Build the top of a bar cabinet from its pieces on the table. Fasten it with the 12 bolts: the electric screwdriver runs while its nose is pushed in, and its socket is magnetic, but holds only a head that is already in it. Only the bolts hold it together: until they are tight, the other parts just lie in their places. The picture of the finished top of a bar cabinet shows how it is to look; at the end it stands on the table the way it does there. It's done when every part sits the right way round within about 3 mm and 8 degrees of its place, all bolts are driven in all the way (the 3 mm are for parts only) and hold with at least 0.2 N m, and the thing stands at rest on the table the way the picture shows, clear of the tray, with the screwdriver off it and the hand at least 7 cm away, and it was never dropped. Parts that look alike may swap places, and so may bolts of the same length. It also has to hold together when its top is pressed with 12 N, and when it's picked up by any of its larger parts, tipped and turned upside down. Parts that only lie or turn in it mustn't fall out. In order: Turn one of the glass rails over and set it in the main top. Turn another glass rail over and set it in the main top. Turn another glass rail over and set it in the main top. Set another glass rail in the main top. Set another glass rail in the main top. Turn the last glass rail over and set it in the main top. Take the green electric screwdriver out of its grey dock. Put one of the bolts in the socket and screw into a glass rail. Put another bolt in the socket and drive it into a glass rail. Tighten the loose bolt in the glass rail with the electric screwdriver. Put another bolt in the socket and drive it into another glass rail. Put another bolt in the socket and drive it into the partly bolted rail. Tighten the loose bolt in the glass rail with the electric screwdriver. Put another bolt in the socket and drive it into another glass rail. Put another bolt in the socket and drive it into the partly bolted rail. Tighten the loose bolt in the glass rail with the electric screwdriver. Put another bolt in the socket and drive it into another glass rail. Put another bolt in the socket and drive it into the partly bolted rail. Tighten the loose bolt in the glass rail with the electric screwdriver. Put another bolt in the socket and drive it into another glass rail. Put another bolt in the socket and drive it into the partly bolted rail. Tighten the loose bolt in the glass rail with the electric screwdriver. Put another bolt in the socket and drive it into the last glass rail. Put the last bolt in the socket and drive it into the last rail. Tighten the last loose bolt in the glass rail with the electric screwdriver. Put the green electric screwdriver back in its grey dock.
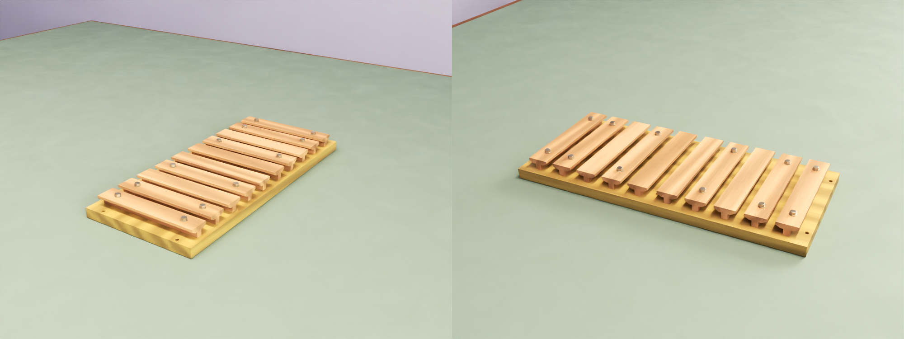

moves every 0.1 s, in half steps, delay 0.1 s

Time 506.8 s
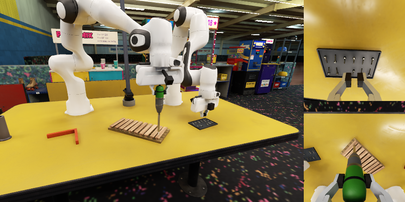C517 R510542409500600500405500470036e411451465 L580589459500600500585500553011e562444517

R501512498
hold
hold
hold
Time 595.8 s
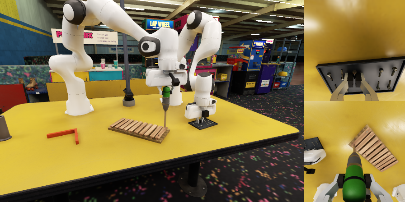C517 R519547429500600501405500469036e415452469 L573599457501600500592499539004e581453514

hold
hold
hold
hold
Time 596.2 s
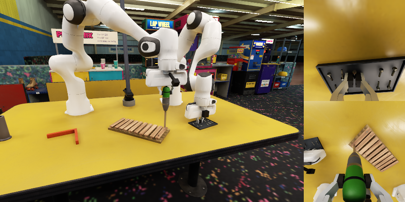C517 R519548429500600501405500469036e415452469 L573599457501600500592499539004e581453514

hold
hold
hold
R497508501
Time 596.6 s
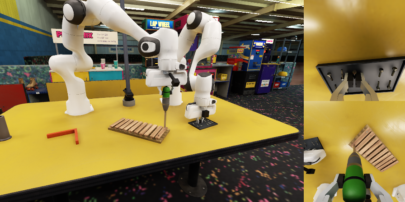C517 R519548429500600501405500469036e415452469 L573599457501600500592499539004e581453514

hold
R500510500
hold
hold
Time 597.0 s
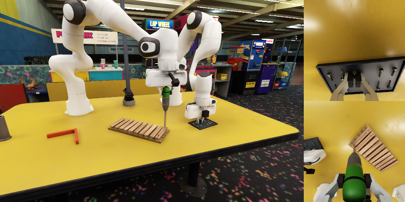C517 R519548429500600501405500469036e415452469 L573599457501600500592499539004e581453514

R499508502
hold
hold
R500510500
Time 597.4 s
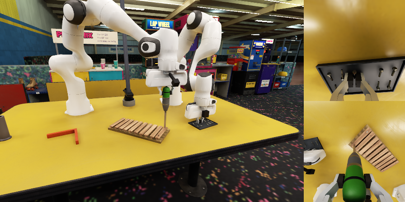C517 R519548429500600501405500469036e415452469 L573599457501600500592499539004e581453514

hold
hold
R498508499
hold
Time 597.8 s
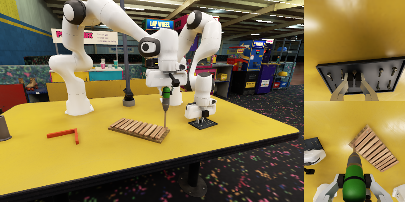C517 R519548429500600501405500469036e415452469 L573599457501600500592499539004e581453514

R500508500
hold
hold
hold
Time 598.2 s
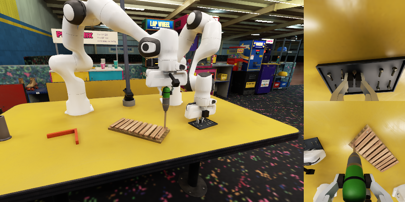C517 R519548429500600501405500469036e416452469 L573599457501600500592499539004e581453514

hold
hold
R498510499
hold
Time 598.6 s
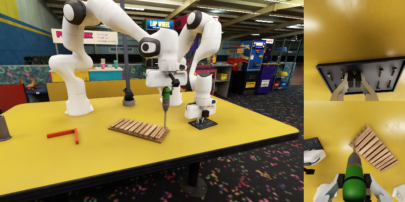C517 R519548429500600501405500469036e416452469 L573599457501600500592499539004e581453514

hold
R500508500
hold
hold
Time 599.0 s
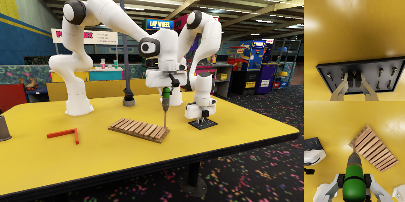C517 R519548429500600501405500469036e416452468 L573599457501600500592499539004e581453514

hold
hold
hold
hold
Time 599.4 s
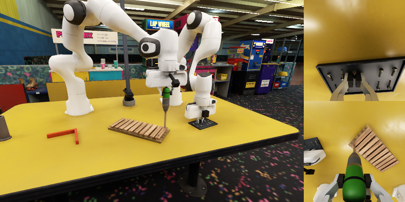C517 R519548429500600501405500469036e416452468 L573599457501600500592499539004e581453514

L500500500500500500495
R500508500
R500510500
hold
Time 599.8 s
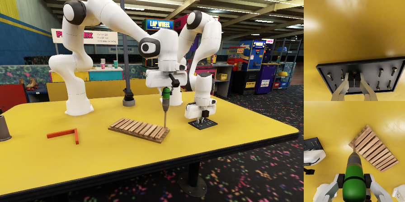C517 R519549429500600501405500469036e416452468 L573599457501600500592499539002e581453514

hold
hold
L500492500
L499478502
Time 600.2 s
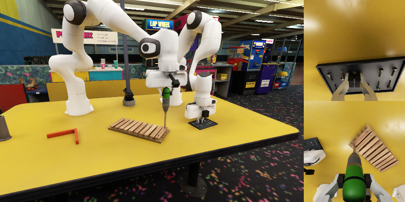C517 R519549429500600501405500469036e416452468 L573599457501600500592499539002e581453514

R497508501 L498450499500498500500
L498422499500496500500e458448567
L496410501502490501500
L492420504505480504500
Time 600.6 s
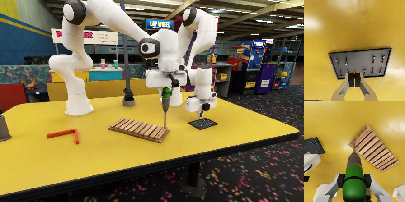C517 R519549429500600501405500469036e415452468 L573584457501600500590499543002e572443526

L489430501507474504500
L489438501510470503500
L487444500509464505500
R498510499 L487446500508460507500
